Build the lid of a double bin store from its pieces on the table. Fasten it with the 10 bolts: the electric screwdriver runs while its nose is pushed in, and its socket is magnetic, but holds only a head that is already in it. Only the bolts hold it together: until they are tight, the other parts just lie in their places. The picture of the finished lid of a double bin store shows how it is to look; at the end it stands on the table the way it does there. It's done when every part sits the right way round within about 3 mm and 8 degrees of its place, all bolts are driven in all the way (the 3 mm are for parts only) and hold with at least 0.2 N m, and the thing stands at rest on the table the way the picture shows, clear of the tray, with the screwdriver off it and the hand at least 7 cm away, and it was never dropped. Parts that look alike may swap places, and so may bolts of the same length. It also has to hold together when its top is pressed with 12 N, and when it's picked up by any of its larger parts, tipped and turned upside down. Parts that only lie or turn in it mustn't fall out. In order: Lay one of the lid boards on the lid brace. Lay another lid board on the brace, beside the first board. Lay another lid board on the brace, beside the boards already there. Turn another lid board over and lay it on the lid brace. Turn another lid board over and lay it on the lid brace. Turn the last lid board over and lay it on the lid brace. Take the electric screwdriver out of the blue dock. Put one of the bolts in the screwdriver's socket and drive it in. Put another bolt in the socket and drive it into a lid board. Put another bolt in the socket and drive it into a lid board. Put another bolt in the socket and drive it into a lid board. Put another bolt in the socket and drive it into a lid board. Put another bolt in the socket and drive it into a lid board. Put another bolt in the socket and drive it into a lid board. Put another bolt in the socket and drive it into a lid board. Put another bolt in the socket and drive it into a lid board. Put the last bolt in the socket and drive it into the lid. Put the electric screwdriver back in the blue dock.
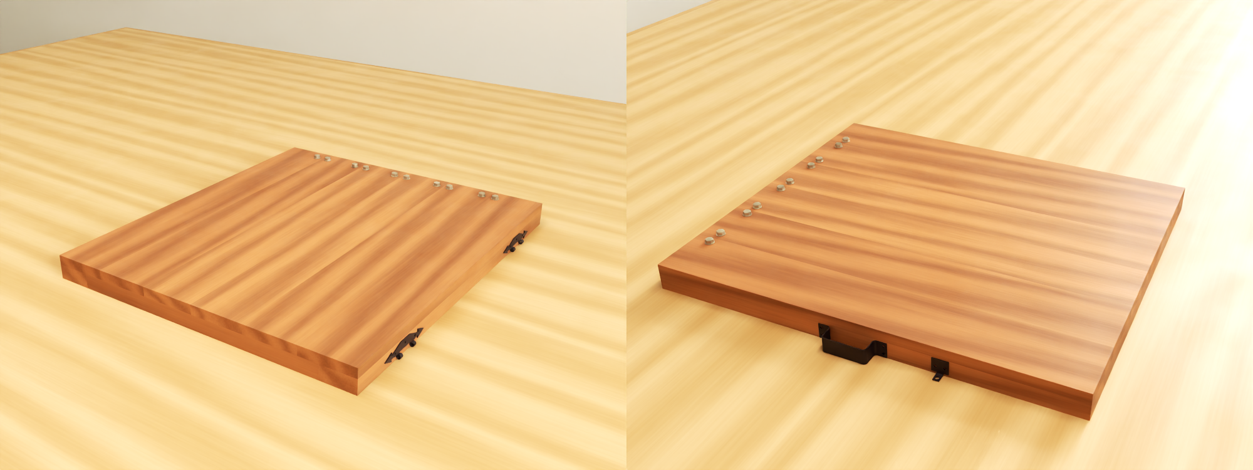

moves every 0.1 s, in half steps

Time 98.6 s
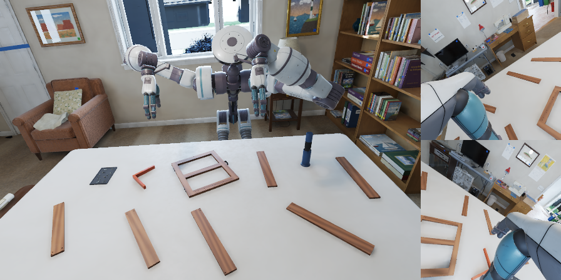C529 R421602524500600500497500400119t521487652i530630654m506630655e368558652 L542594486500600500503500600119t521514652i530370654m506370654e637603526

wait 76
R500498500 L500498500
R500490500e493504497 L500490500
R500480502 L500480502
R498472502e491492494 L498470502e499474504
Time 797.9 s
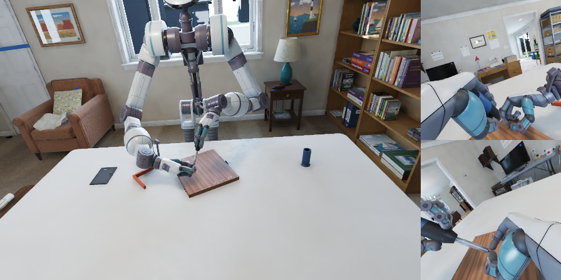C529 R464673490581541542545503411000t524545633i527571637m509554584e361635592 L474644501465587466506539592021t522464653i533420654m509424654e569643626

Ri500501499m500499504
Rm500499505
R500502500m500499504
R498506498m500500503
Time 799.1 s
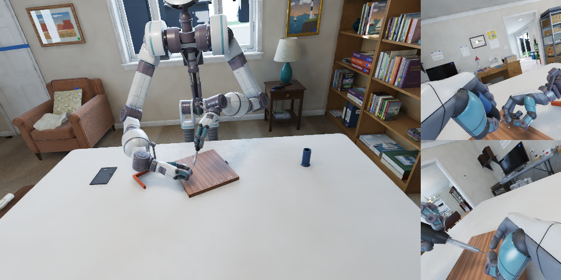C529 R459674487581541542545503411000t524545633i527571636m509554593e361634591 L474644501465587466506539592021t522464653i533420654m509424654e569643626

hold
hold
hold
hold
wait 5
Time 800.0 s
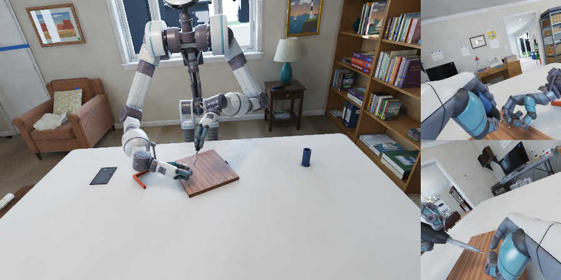C529 R459674488581541542545503411000t524545633i527571636m509554593e361634591 L474644501465587466506539592021t522464653i533420654m509424654e569643626

hold
hold
hold
hold
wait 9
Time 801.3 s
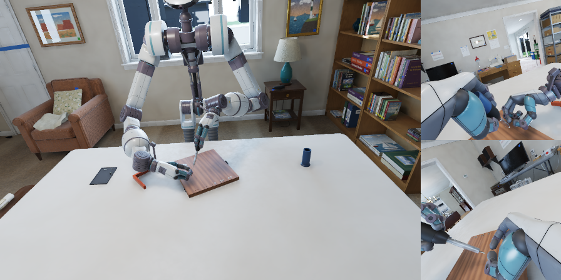C529 R459674488581541542545503411000t524545633i527571636m509554593e361634591 L474644501465587466506539592021t522464653i533420654m509424654e569643626

hold
hold
hold
hold
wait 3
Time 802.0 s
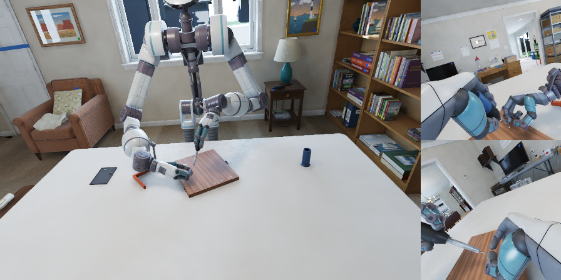C529 R459674488581541542545503411000t524545633i527571636m509554593e361634591 L474644501465587466506539592021t522464653i533420654m509424654e569643626

hold
hold
hold
R500500498500500502500t500498500i500501500 L502496500
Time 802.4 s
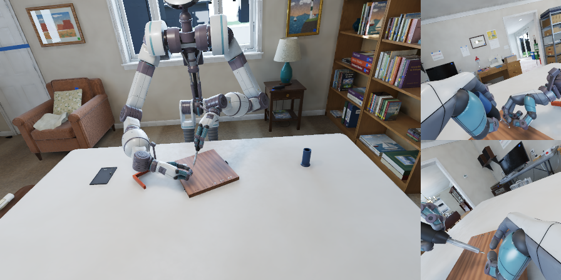C529 R459675488581541542545503411000t524545633i527572636m509554593e361634591 L474644501465587466506539592021t522464653i533420654m509424654e569643626

R497500497 L505492495t504469489
R498500490497498505500i500501500 L511488485503500495500
R499502484496498509500 L517486474509502492500t505469489
R505500474493500514500e493484475 L522484459512504487500
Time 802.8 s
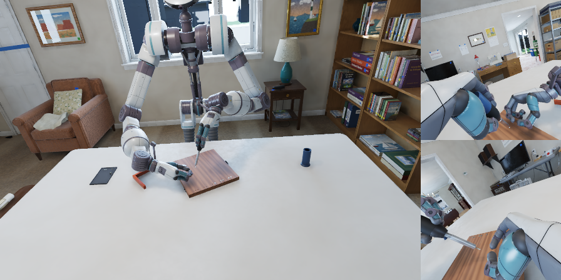C529 R459675485578546542546503411000t524543633i527573636m509554593e361633588 L477642497468590469509535593021t521464653i533421654m509424654e570642620

R510502471488500519500 L527484443517504482500
R519506472485498524500 L528486431520504479500m500509496
R527508472483498526500 L529492424522506477500
R530510475483500526500 L525504425522506477500
